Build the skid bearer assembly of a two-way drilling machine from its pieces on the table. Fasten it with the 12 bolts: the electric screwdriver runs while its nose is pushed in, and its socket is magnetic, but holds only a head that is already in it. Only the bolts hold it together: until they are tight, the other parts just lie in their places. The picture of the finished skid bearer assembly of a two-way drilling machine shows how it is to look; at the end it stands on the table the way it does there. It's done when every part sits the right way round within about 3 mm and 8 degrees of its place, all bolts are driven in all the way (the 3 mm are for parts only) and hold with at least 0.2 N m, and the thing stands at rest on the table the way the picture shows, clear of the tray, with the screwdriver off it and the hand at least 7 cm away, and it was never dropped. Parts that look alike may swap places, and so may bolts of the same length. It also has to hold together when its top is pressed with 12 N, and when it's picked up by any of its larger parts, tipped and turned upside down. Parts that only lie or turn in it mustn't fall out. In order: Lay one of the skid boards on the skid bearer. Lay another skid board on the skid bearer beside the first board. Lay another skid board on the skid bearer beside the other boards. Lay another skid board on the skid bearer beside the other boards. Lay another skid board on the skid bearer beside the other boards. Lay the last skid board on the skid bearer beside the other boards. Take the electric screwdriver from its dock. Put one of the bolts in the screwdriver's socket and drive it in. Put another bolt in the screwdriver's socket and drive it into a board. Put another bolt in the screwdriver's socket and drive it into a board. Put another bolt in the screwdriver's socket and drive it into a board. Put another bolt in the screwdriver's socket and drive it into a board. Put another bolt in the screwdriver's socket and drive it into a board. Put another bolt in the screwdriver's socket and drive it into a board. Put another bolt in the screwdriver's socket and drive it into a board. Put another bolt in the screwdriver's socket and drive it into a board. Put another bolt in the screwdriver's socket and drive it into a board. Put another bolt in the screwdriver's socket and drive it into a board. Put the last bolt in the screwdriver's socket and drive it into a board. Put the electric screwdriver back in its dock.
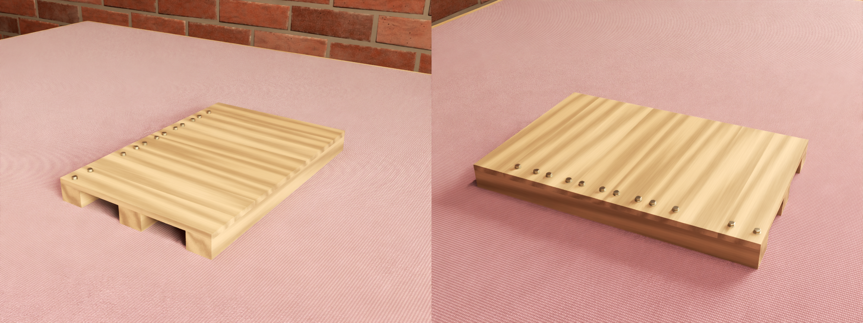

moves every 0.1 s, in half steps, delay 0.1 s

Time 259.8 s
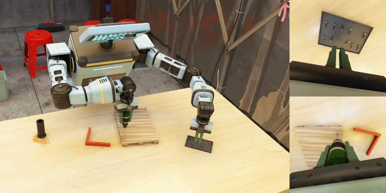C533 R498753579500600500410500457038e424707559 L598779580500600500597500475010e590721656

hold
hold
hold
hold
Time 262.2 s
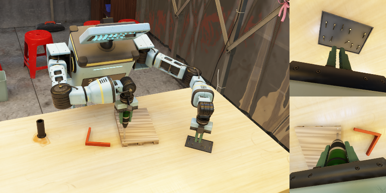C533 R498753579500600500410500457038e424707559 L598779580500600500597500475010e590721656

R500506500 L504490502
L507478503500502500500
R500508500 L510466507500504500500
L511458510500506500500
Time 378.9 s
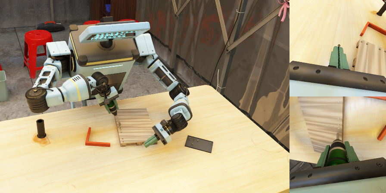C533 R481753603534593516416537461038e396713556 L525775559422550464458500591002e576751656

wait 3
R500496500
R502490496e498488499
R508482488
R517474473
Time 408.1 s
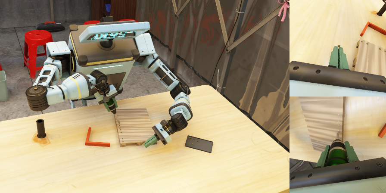C533 R480753606534593515416538460038e397710556 L525775559422550463458500591002e577749656

R517476477
R527474460
R537476440
R544478428
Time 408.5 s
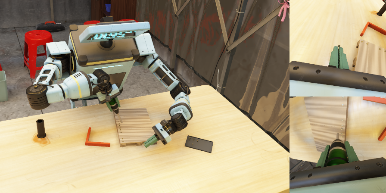C533 R484748600534593515416538460038e397708556 L525775559422550463458500591002e577749656

R549480423500502500500e521488498
R550480420
R551480418500500500500
R552478416
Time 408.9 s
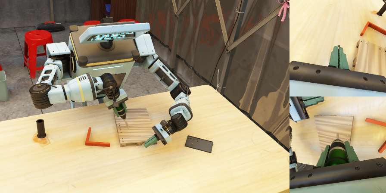C533 R495744583534593516416537461038e402706555 L525775559422550463458500591002e578750656

R551482418e540488503
R550484420
R547486423
R540492433
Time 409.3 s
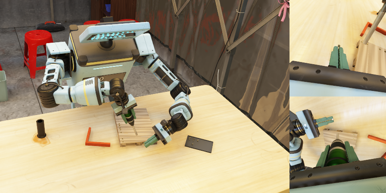C533 R507741563534593516416537461038e413705556 L525775559422550463458500591002e577749656

R533496447
R523502464
R513506482
R507506494
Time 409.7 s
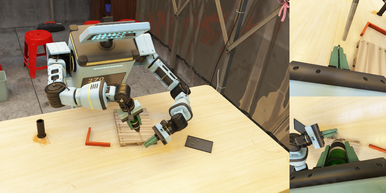C533 R513741554534593516416537461038e419705557 L525775559422550463458500591002e577749656

hold
R500498500
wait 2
B498500500
B489499500
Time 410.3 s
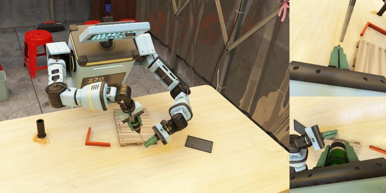C533 R513742554534593516416537461038e419705558 L525775560422550463458500591002e577749657

B474498500
B461497500
B457497500
B464498501
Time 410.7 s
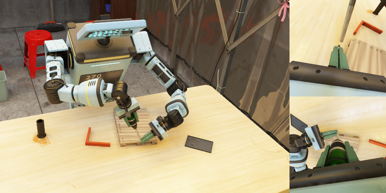C533 R507742565534593516416537461038e415705566 L519775570422550463458500591002e573749665

B480499501
hold
hold
hold
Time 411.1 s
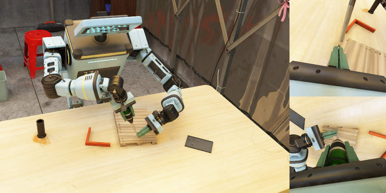C533 R504742572534593515416537461038e410705575 L516775577422550463457500590002e568749674

hold
hold
hold
hold
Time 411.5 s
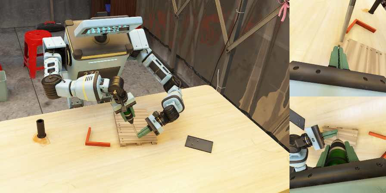C533 R504742571534593516416537461038e410705575 L516775577422550463458500591002e568749674

hold
hold
hold
hold
hold
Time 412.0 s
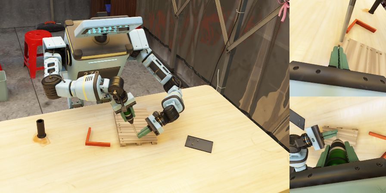C533 R504742571534593516416537461038e410705575 L516775577422550463458500591002e568749674

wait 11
R502504501
R506508501
R506510501 L500498500
R505508503
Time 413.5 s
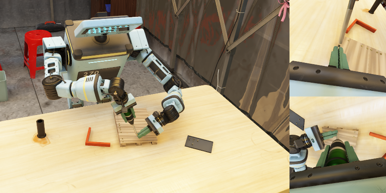C533 R505743571534593516416537460038e411706575 L516775577422550463458500591002e568749674

R504506502
R502504501
R499502502
hold
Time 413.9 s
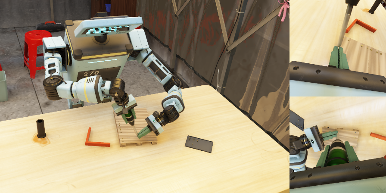C533 R505744572534593516416537461038e412707575 L516775577422551463458500591002e568749674

R501500503
R502500501
R503500499
R501502498
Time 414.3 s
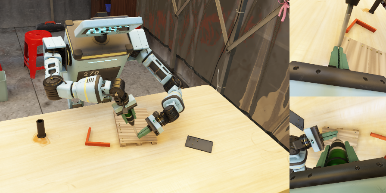C533 R505744572534593516416537461038e412707575 L516775577422551463457500591002e568749674

R498502499
R497502501496494498500
R499502502485460493500
R504502502473426487500
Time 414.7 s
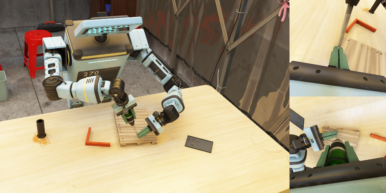C533 R505744572534593516423537449038e411707575 L516775577422551463458500591002e568749674

R504504502467410487500e506502501
R502502501466406484500
R501502503466406484500
R501500503467412485500e502502501
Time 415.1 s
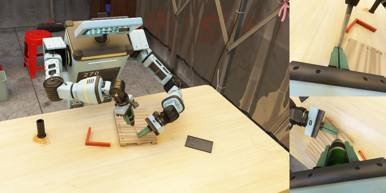C533 R505745572534593516471527408038e412708575 L516775577422551463457500590002e568750674

R501502503478444490500
R502502501493480497500
hold
hold
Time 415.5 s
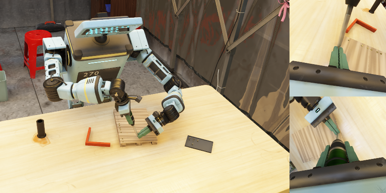C533 R506745572534593516505515401038e412708575 L516775577422551463457500591002e568749674

hold
hold
R499500502
R498494499
R496490498
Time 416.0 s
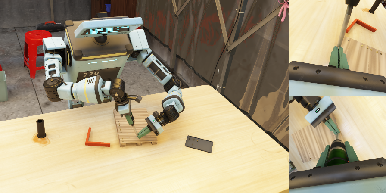C533 R505744572534593516505515401038e412708575 L516775577422550463458500591002e568750674

R498492499
hold
hold
hold
hold
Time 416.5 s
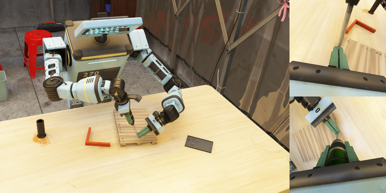C533 R505744572534593516505515401038e412708575 L516775577422550463458500591002e568750674

R500500500
R504506502
R503506504
R500504504
R500500504
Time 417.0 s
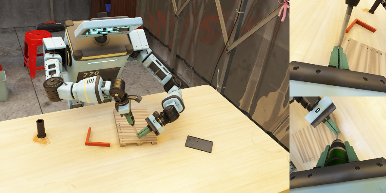C533 R506745572534593516504515401038e412708575 L516775577422551463458500591002e568750674

R504500502
R504500500
R502500496
R499500497
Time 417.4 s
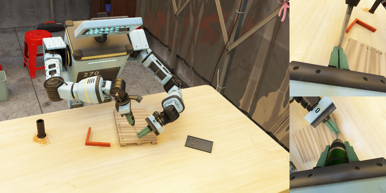C533 R506745572533593516504515401038e413708575 L516775577422551463457500590002e568750674

R496502498
R497502501507524503500
R501502503522562510500
R503502504530586516500e502492501
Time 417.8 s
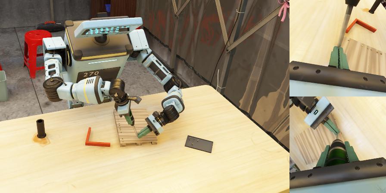C533 R505745572534593516491520403038e412709575 L516775577422551463458500591002e568750674

R501502503534594516500
R502502501534594516500
R500502500534594516500e500494500
R500500500525570512500
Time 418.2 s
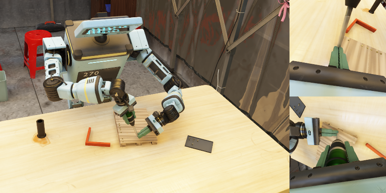C533 R506745572534593515429536440038e412708575 L516775577422551463458500591002e568749674

R500500500514532504500
hold
R502500501500500500500
hold
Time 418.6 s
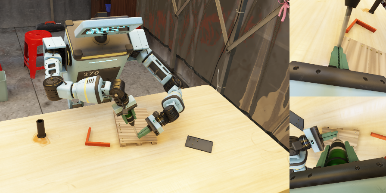C533 R506745572534593516416537461038e412707575 L516775577422551463458500591002e568749674

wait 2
R500498500
R498494499
R498492499
R498492499
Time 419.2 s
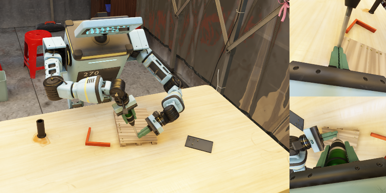C533 R506745572534593516416537461038e412707575 L516775577422550463458500591002e568749674

hold
hold
hold
hold
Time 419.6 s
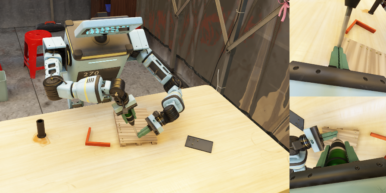C533 R505744572534593516416537461038e412707575 L516774577422550463458500591002e568749674

hold
hold
hold
L501506503501500498515
L501506503501500498514
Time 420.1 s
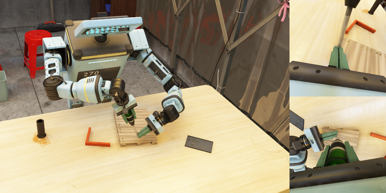C533 R505744572534593516416537461038e412707575 L516774577422550463458500591002e568749674

L500502500500500500500
hold
hold
hold
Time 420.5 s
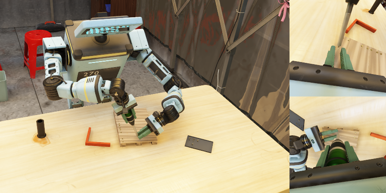C533 R505744572534593516416537461038e412707575 L516775577422550463458500591016e568749674

R499498502 L502498501
R496492503 L507496503
R492488507499500502500 L519492507504498502500
R488486521497500505500 L536492512509494504500
R484490539496500509500 L555492515515490507500
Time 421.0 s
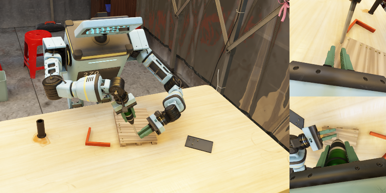C533 R504743573533593515416536461038e411706575 L519774578422550463456498590016e569749674

R478494556494500513500 L574496517522486510500
R472498571492500516500e499476502 L588498519528482511500
R469504581492500518500 L596504521533480504500
R471508586493500521500 L599506520538478498494
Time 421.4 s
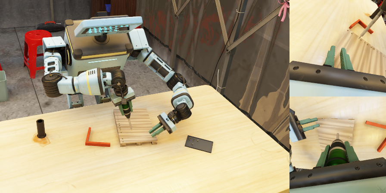C533 R499742586523597510412525459038e410703575 L536773582423552463447479582016e573745679

R471512586493500521500 L601516520543474487500
R474508585491500520500e531478510 L604512518546472477500
R473510578492500518500 L605510520547470469500
R475510568495498515500 L605508520546470464500
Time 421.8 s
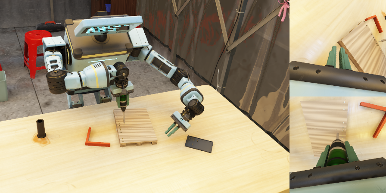C533 R493745605508600503410509458038e415699577 L558776586437571469429463560010e577737679

R483512551497500512500 L607510521541472459500
R488512534496500509500 L607510521535478457500
R493510519 L607510521531486453500
R497508505e502498501 L603508521526492453500e499462473
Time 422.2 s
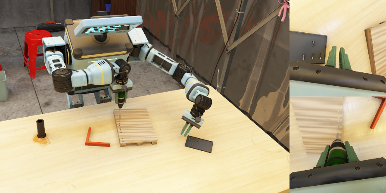C533 R490748615500600500409500457038e421697579 L582778591466593484410473534010e578727674

L588504519522496457500
L575500515517500464500
L553500509512502475500
L532504506508502484500
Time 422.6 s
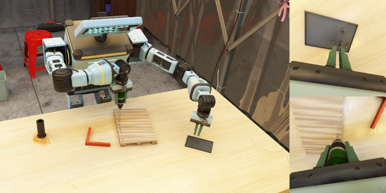C533 R489748615500600500409500458038e421697579 L600779594495600498404496529010e578720669

L514502502
hold
hold
hold
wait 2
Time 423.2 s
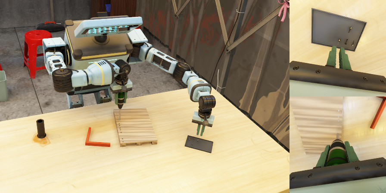C533 R489749615500600500409500458038e421697579 L603779595500600500405500530010e577720667

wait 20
R499498502
R497500505
R493500510
R493502510
R497502505
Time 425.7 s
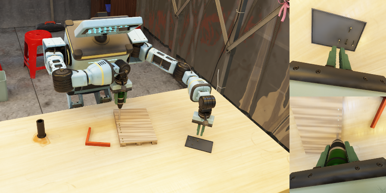C533 R489749616500600500409500458038e421697579 L603779595500600500405500530010e577720667

hold
R500502500
R500502500
R500502500
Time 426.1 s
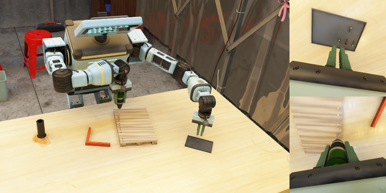C533 R489750617500600500409500458038e421698578 L603779595500600500405500530010e577720667

R500500500
hold
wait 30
R500500500 L500506500
R500504500 L498514499
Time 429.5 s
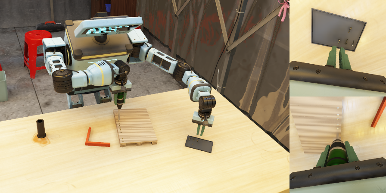C533 R488750617500600500409500458038e421698578 L603779595500600500405500530010e577720667

R500506500 L498524499
R500506500 L498534499
R500504500 L498536499
R499504502 L499530497
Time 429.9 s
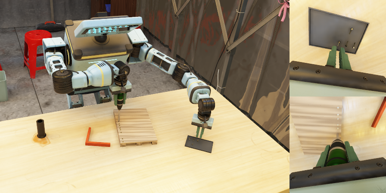C533 R488752617500600500409500458038e421699578 L603784595500600500405500530010e576722667

R499506502 L498522499
R500510500 L500514500
R500510500
L501504498
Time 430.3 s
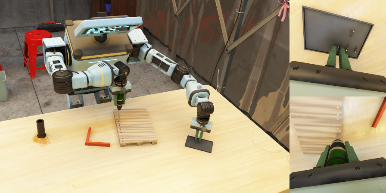C533 R488752617500600500409500458038e421699578 L602789595500600500405500530010e575724666

hold
hold
L500504500500500500491
hold
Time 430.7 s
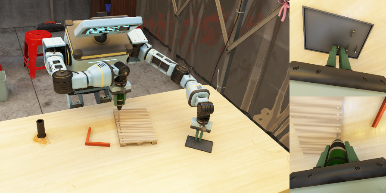C533 R488753617500600499409500458038e421700578 L603789595500600500405500530010e575724666

R500508500
hold
hold
hold
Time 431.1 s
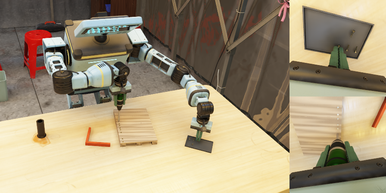C533 R488753617500600500409500458038e421700578 L603789595500600500405500530002e575724666

hold
hold
hold
hold
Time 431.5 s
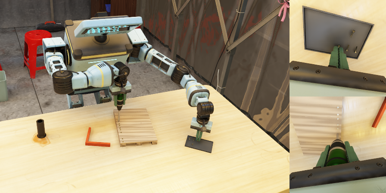C533 R488753617500600500409500458038e421700578 L603789595500600500405500530002e575724666

hold
hold
hold
hold
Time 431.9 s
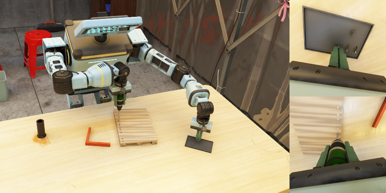C533 R488753617500600500409500458038e421700578 L603789595500600500405500530002e575724666

L500498500
R500508500 L500492500
L492480498500502500500
L478472496500508500500
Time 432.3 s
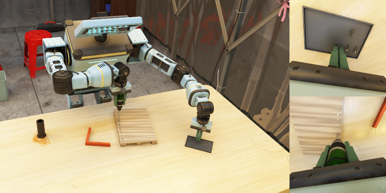C533 R488753617500600500409500458038e421700578 L602788595500600500405500530002e575724666

R500506500 L458474491500518500500
R500508500 L435480488500528500500e507490508
L417486484498536504500
L403488481496540509500
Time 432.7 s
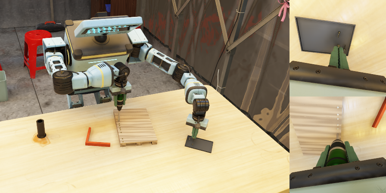C533 R488753617500600500409500458038e421700578 L591782592500600500411500545002e577722668

L392492476490544517500
R500508500 L387494476481544526500
L386494476475544535500e502520514
L386492476470542541500
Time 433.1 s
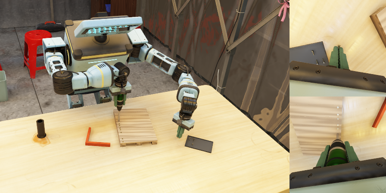C533 R488754617500600500409500458038e421700578 L570781588488599493428496569002e577725669

R500508500 L385488473466538546500
L386488471463530547500
L386488471465522548500
R500508500 L387490474466514548500e483550508
